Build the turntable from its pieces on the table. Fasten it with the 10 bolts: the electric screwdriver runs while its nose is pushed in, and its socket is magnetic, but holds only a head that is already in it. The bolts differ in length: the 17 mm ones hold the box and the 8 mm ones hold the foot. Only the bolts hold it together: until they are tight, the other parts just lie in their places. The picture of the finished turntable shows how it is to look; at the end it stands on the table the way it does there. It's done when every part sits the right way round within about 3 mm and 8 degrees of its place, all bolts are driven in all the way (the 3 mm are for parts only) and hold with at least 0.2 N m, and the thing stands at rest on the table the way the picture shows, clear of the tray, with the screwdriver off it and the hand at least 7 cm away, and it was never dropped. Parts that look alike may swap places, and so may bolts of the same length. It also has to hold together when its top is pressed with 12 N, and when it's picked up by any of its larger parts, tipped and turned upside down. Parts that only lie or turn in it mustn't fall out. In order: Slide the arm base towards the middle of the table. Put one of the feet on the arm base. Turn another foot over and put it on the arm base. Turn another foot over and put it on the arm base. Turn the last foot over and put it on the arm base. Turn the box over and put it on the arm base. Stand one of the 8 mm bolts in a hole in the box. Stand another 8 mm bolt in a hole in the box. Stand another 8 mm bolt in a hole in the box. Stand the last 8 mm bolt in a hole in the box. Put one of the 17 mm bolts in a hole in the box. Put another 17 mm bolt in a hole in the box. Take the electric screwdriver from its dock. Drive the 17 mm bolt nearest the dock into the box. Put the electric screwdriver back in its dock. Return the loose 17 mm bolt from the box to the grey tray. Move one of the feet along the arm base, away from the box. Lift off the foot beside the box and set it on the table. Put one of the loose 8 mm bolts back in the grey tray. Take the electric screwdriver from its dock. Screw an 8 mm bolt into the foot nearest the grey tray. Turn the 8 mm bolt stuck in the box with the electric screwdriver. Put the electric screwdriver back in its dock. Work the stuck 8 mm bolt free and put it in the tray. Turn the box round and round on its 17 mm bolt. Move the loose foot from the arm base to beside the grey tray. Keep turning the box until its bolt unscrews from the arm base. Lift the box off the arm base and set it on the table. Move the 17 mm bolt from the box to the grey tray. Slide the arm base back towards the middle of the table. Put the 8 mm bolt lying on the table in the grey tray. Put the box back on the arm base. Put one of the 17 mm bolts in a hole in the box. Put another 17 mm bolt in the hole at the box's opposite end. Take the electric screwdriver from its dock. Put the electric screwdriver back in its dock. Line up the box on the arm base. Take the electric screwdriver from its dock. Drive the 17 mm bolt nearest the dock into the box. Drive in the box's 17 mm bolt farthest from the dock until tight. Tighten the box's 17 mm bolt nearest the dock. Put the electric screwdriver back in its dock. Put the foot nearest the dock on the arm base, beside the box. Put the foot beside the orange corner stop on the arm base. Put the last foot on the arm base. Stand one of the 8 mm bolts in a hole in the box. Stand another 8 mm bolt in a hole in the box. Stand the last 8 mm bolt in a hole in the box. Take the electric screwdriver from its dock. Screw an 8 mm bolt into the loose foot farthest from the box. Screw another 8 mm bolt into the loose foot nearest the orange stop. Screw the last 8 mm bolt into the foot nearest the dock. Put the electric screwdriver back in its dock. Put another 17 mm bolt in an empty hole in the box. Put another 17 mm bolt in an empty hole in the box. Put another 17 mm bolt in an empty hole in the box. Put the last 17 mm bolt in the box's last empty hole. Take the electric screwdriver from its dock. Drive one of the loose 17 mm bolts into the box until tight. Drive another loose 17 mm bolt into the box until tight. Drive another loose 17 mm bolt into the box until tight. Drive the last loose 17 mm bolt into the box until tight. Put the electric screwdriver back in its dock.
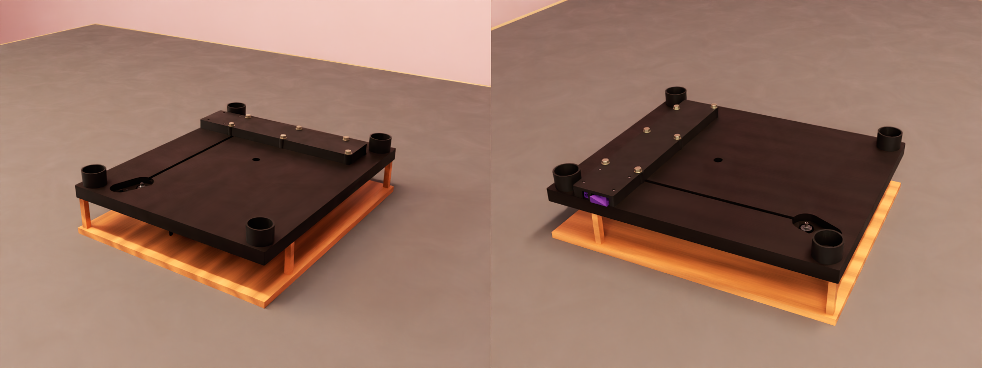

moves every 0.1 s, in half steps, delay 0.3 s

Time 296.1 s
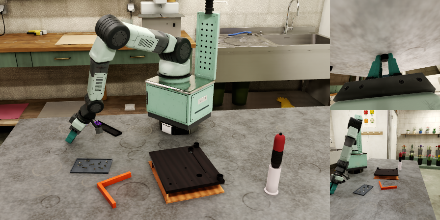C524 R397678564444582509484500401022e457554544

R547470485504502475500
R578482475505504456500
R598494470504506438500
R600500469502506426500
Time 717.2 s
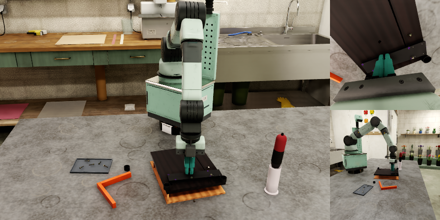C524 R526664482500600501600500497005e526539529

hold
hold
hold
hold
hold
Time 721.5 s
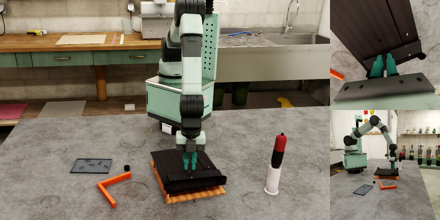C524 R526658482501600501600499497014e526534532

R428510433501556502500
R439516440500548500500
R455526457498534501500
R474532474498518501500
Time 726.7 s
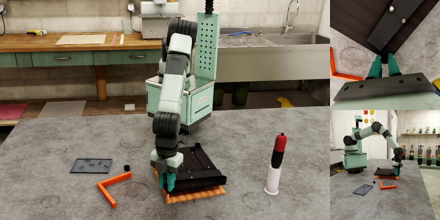C524 R507667464500600501587500450021e519552522

hold
hold
hold
hold
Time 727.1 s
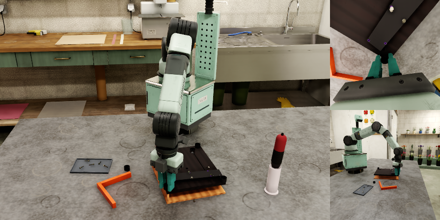C524 R507667464500600501587500450021e519552522

hold
hold
hold
hold
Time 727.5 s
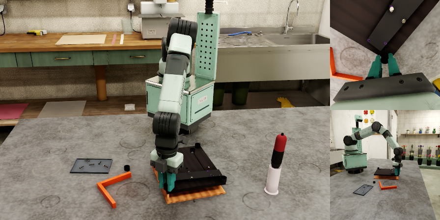C524 R507667464500600501587500450021e519552522

hold
hold
hold
hold
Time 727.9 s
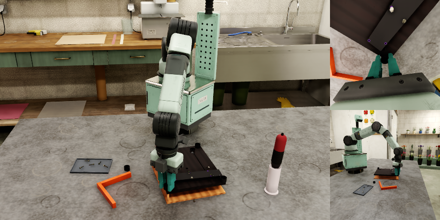C524 R507667464500600501587500450021e519552522

hold
hold
hold
hold
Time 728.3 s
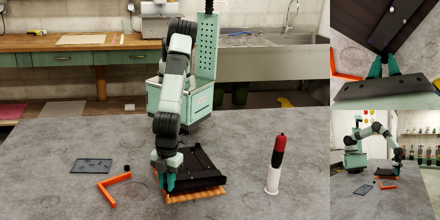C524 R507667464500600501587500450021e519552522

hold
hold
hold
hold
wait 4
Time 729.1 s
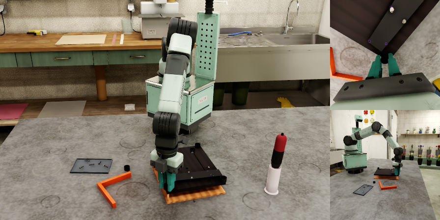C524 R507667464500600501587500450021e519552522

hold
hold
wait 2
R500492500
R501482502
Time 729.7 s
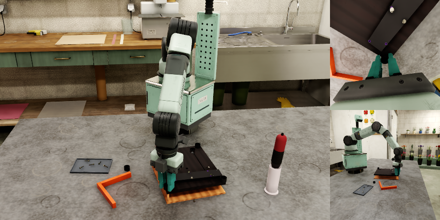C524 R507667464500600501587500450021e519552522

R497470511
R494464526500502500500
R486470553500506500500
R482482581500510500500
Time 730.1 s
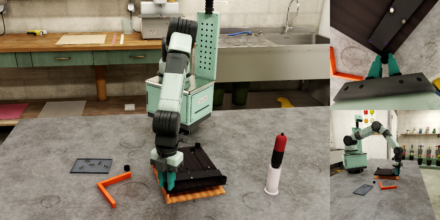C524 R507663465500600501587500450021e519550523

R476492596500514500500
R475496599502516499500
R478498600502516499500
R479496601501516502500
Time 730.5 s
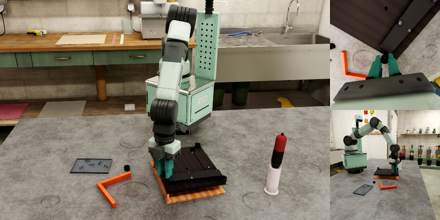C524 R504659477500600500584500446021e518537529

R478496600501516502500
R478496600502514499500
R480500594502512499500
R482506586500510500500
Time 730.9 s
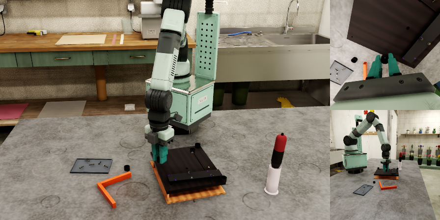C524 R500658497500600500577500436021e514528536

R487520562500508500500
R492530534
R496526514
hold
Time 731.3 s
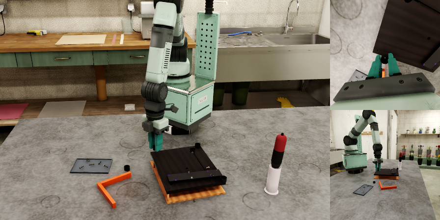C524 R495660517500600500571500430021e506524540

hold
hold
R500500500
hold
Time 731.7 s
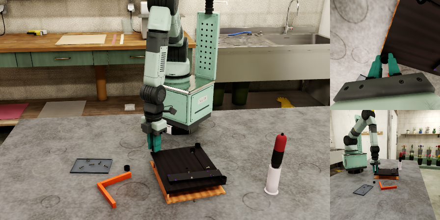C524 R495663519501600500571500430021e504526539

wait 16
R500504500
R499512498
R499514498
R500512500
R500510500
R500508500
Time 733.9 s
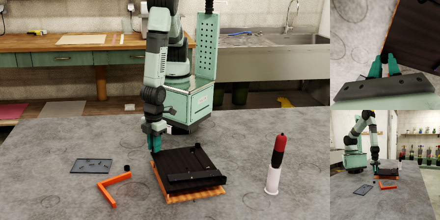C524 R495665519501600501571500430021e503527537

hold
hold
R500500500
hold
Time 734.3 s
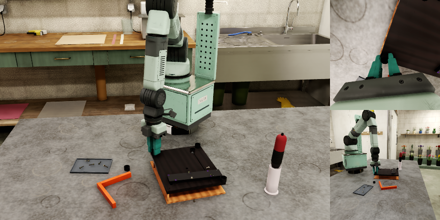C524 R495666519501600501571500430021e502529537

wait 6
R500502500
hold
hold
hold
hold
hold
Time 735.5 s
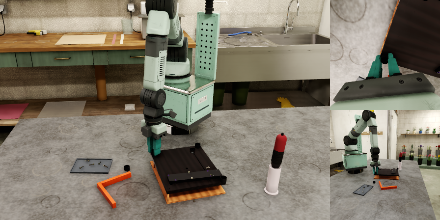C524 R495667519501600500571500430021e502529536

hold
hold
hold
hold
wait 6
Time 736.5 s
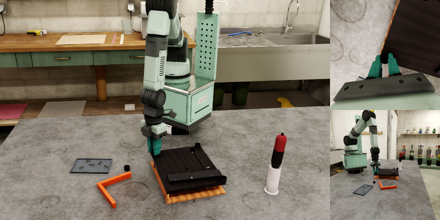C524 R495667519501600500571500430021e503529536

hold
hold
hold
hold
hold
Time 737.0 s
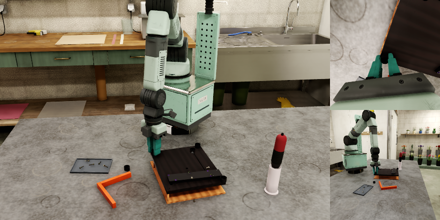C524 R495667519501600500571500430021e503529536

hold
hold
hold
hold
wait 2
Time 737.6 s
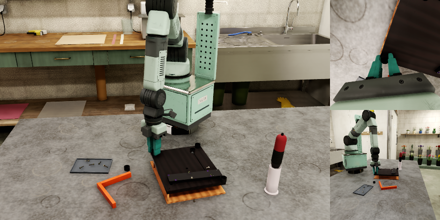C524 R495667519501600500571500430021e503529536

hold
hold
hold
hold
hold
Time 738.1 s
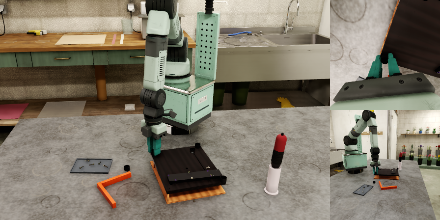C524 R495667519501600500571500430021e503529536

hold
hold
hold
hold
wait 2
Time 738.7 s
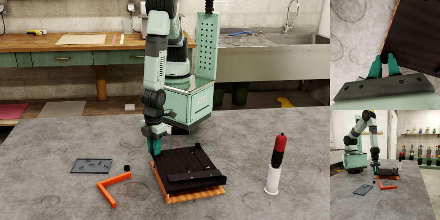C524 R495667519501600500571500430021e503529536

hold
hold
hold
hold
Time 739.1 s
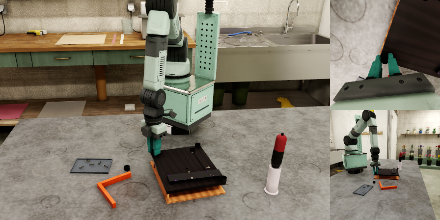C524 R495667519501600500571500430021e503529536

hold
hold
hold
R500500500500500500515
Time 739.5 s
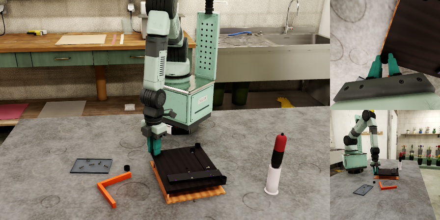C524 R495667519501600500571500430021e503529536

R500500500500500500507
hold
hold
hold
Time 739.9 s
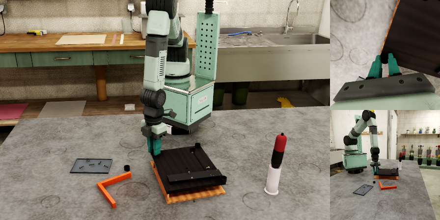C524 R495667519501600501571500430034e503529536

hold
hold
R500496500
R500492500
R500484500
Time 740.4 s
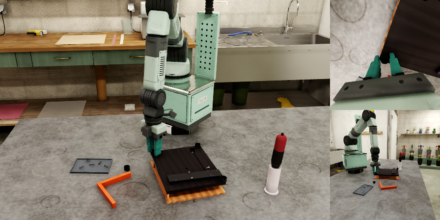C524 R495667519501600500571500430028e502529536

R505476497500498500500
R517468486500492500500
R534466471500484500512
R560474452500470500500
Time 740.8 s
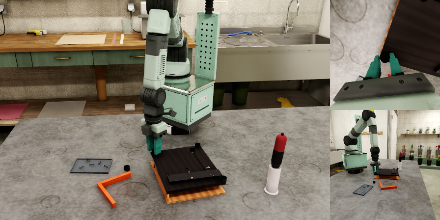C524 R495663518501600500571500430028e504526538

R582486438500456500500
R590496431501448502500
R591498428500440500500
R588496432500436500500
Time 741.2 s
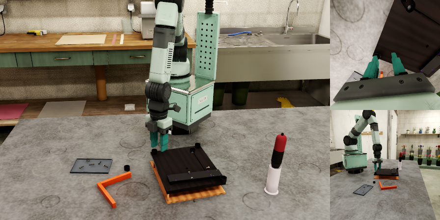C524 R506658510501600500584500445040e515524539

R591494433500434500500
R592494432500436500500
R592496432500436500500
R594496431499436498500
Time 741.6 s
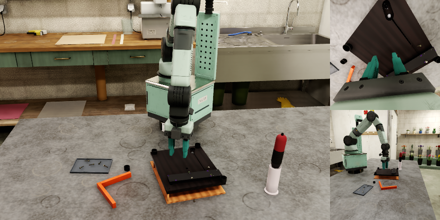C524 R522657497500600501598500482040e526528536

R592496435499442498500
R586500438500450500500
R575508446500462500500e538546481
R550520463500476500500
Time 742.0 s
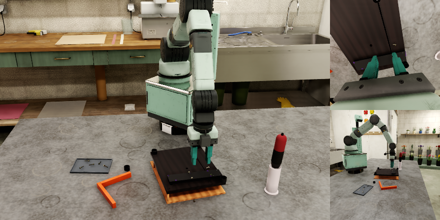C524 R544656481500600501595500531040e533535533

R529526479499488498500
R511520491
R503506496
hold
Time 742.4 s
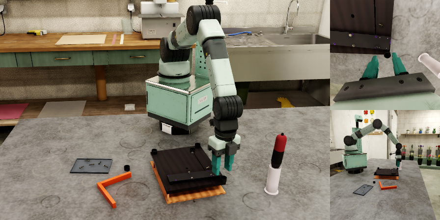C524 R555660473500600502587499550040e539544529

hold
hold
hold
hold
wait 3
